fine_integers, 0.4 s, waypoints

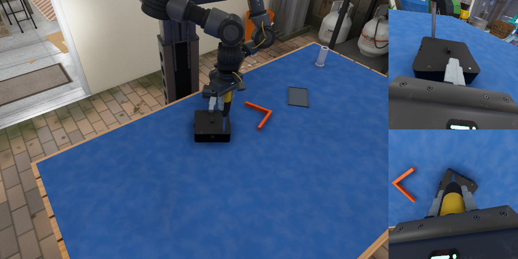R 583 -23 200, 0 0 -100, 34 -94 0, 36. L 440 -20 63, 83 -51 -20, -52 -85 1, 0. Base. Camera 1326 -391 873, -68 22 -70, 33 94 -2
58326,-2274,20020,-30926,-5431,-47,3602,44035,-2049,6286,21124,-5914,17242,0,0,0,0

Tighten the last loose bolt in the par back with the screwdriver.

57672,-2319,23865,-30924,-5429,-26,18,43885,-1910,5318,21442,-6100,16938,25,-5,2,4
